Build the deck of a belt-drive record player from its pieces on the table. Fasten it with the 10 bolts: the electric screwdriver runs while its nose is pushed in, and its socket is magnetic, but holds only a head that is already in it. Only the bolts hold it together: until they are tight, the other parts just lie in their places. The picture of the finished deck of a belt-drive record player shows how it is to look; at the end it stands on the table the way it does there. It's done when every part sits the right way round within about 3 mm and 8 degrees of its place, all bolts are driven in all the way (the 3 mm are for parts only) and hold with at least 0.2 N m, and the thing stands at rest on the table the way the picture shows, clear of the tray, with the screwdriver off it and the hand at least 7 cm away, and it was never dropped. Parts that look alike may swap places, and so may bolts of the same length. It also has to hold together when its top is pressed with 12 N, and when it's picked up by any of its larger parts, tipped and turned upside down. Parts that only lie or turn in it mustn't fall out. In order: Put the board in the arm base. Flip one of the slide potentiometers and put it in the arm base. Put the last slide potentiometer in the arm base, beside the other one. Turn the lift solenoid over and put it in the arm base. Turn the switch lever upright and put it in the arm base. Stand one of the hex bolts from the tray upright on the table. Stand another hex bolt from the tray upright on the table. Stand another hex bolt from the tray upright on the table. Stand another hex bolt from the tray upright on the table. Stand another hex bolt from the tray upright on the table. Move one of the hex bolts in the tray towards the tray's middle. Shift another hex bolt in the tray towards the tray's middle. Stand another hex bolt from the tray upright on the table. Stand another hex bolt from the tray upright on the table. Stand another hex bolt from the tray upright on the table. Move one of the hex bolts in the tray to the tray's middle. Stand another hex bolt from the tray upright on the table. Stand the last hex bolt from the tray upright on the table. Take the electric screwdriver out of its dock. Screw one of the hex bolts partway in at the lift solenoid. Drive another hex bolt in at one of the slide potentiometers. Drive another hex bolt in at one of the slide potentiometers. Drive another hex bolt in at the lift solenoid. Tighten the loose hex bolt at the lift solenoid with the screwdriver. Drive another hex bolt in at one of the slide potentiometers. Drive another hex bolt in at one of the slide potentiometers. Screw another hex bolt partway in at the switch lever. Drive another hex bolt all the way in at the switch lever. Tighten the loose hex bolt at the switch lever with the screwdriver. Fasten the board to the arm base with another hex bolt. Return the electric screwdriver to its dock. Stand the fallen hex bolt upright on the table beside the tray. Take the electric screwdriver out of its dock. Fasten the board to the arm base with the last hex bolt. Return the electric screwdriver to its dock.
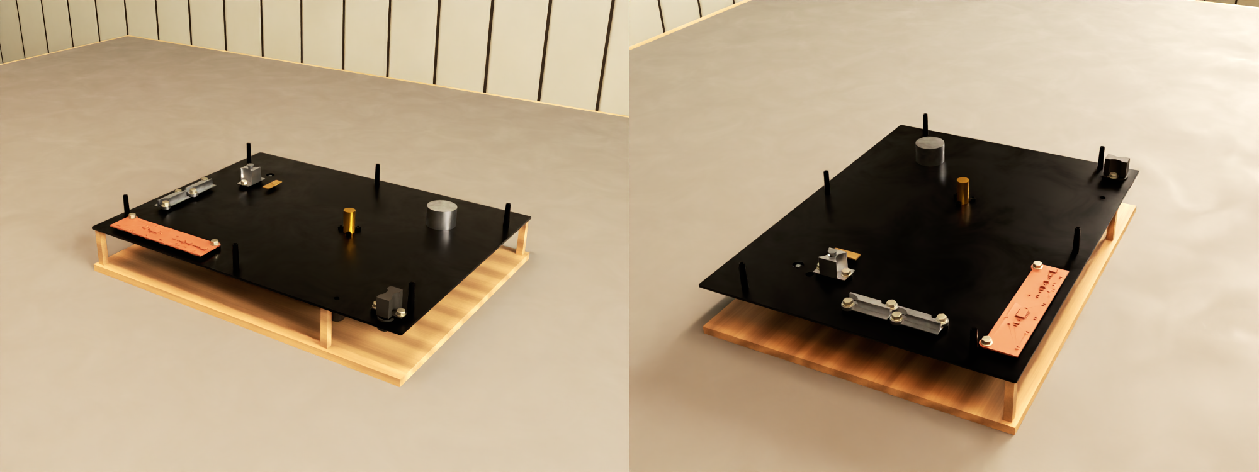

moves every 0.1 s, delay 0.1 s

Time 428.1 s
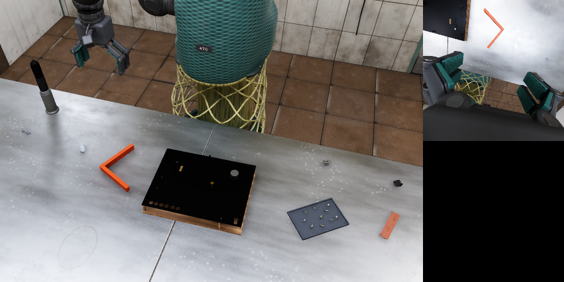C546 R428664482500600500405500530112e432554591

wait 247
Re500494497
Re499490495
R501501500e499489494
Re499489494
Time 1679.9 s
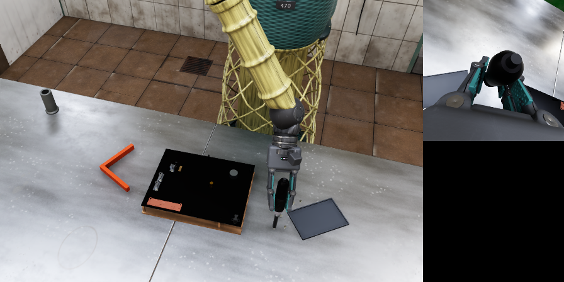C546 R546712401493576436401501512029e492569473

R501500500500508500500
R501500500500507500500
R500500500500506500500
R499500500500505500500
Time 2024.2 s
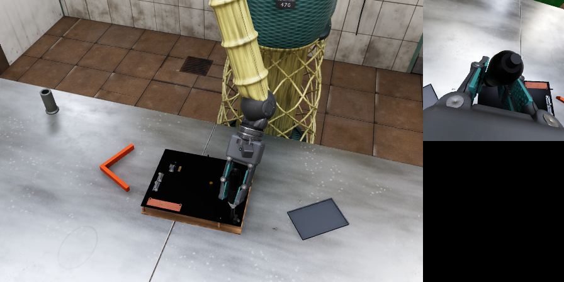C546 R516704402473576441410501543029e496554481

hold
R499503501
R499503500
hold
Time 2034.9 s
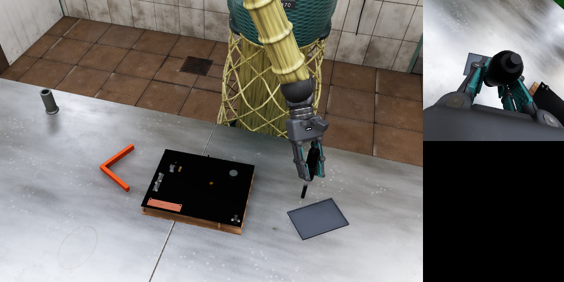C546 R569707423518576438403502475029e505557478

hold
hold
hold
hold
R500499500
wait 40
R500500501
R499503501
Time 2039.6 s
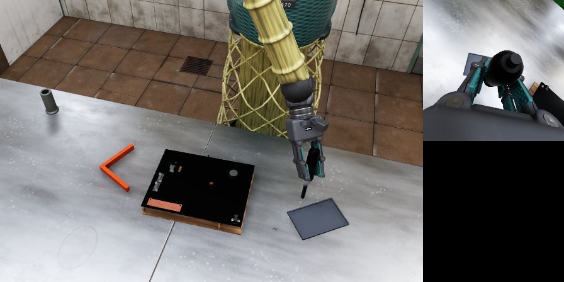C546 R569707423518576438403502475029e505557478

R498505501
R499505500
R500504501
R500504501
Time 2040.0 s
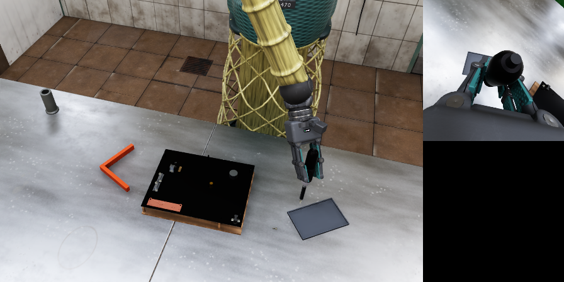C546 R569709423518576438403502475029e505559477

R500503501
R500502500
hold
hold
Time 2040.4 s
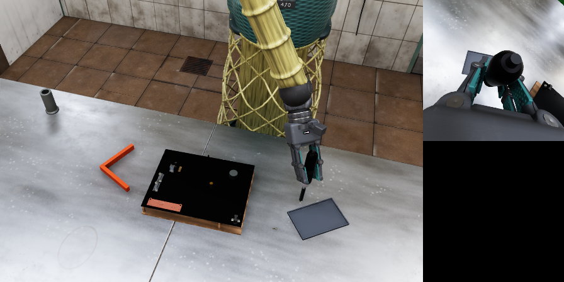C546 R568711423518576438403502475029e505561476

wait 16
R500500500
hold
hold
hold
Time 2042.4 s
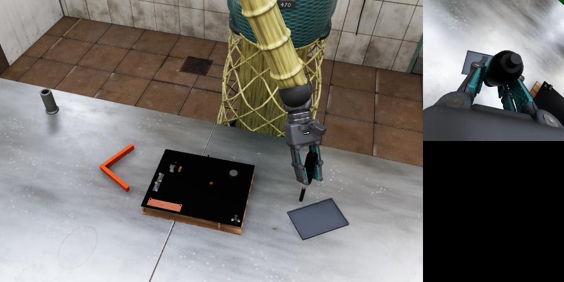C546 R568711423518576438403502475029e505561476

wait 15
R500500501
R500501501
hold
hold
hold
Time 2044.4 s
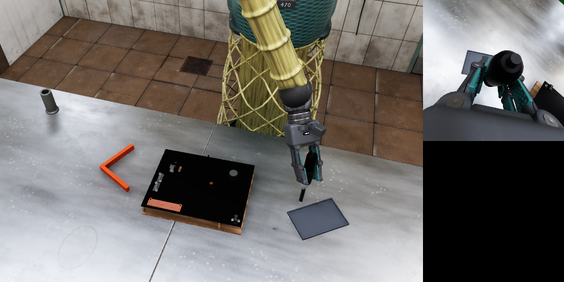C546 R568712423518576438403502475029e505561475

hold
hold
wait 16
R500499500
R500497500
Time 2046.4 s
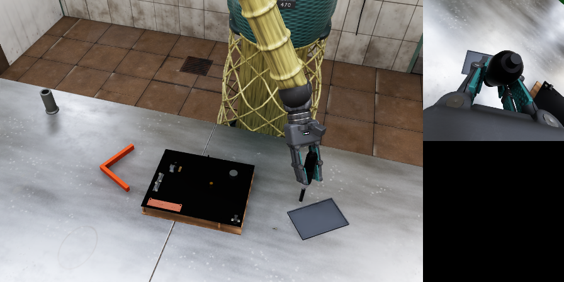C546 R568712423518576438403502475029e505561475

R500494500
R500491501
R500490501
R500493501500497501500
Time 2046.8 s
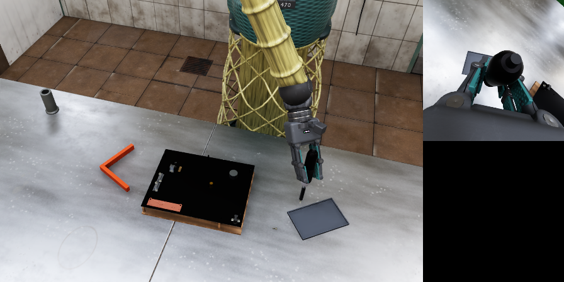C546 R568709423518576438403502475029e505559477

R500497501500494501500
R501498500500490500500
R501498499500488499500
R500498499500487500500
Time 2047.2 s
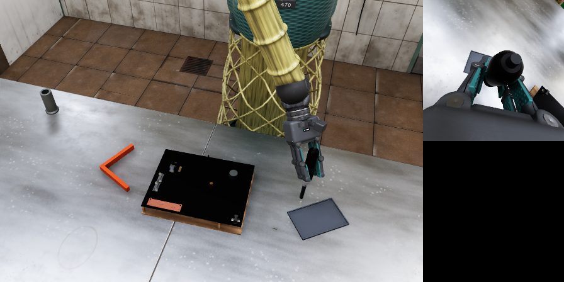C546 R569708423524576440406501465029e502558478

R500498500500488500500
R501497500500491500500
R501498500500493500500
R501498500500495500500
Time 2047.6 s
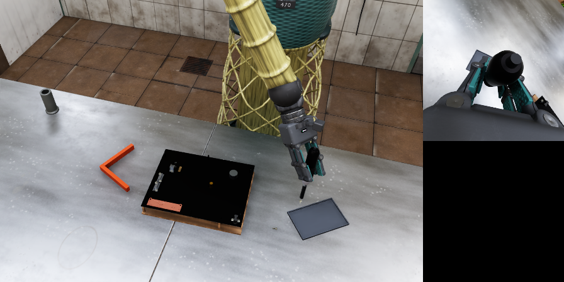C546 R569707423533576444413501451029e495559478

R500499500500496500500
R500499500
hold
hold
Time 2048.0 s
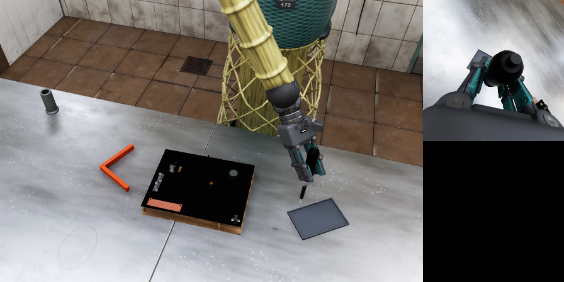C546 R569707423535576446415501447029e492560478

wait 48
R500502501
R500505502
R500506502
R500505501
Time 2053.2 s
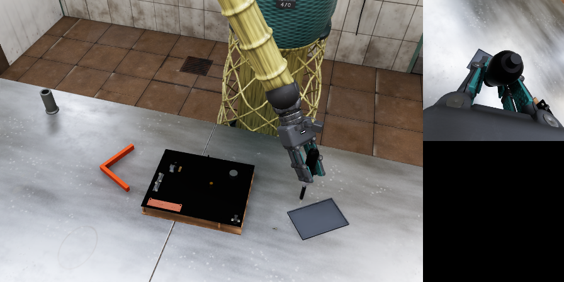C546 R569709423535576446415501447029e492561477

R500503500
R500502501
R500502501
R500502500
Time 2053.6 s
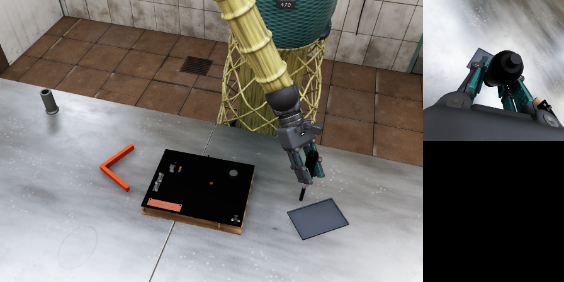C546 R569711423535576446415501447029e492563476

hold
hold
hold
hold
R500499501
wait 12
R500500500
R500501500
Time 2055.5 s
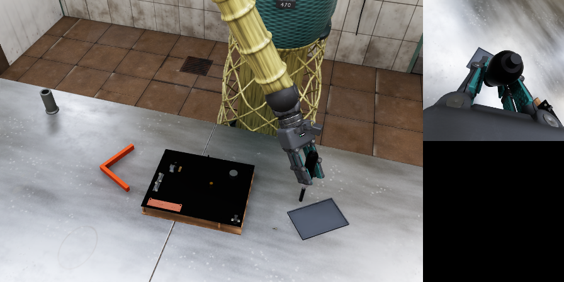C546 R569711423535576446415501447029e492563476

hold
hold
hold
hold
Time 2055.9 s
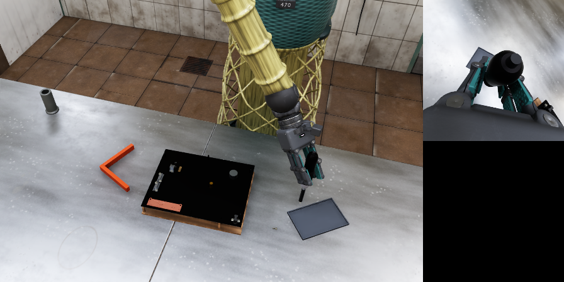C546 R569712423535576446415501447029e492564476

hold
hold
hold
hold
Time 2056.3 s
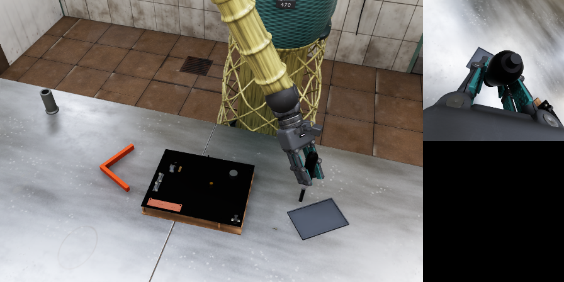C546 R569712423535576446415501447029e492564476

hold
hold
hold
hold
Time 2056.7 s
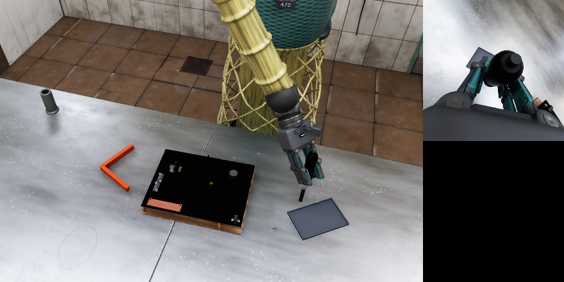C546 R569712423535576446415501447029e492564476

hold
hold
hold
hold
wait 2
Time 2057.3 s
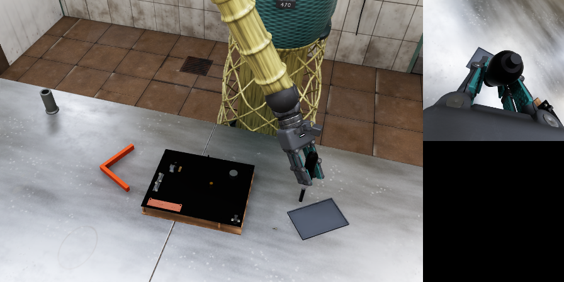C546 R569712423535576446415501447029e492564476

R500500500
hold
hold
hold
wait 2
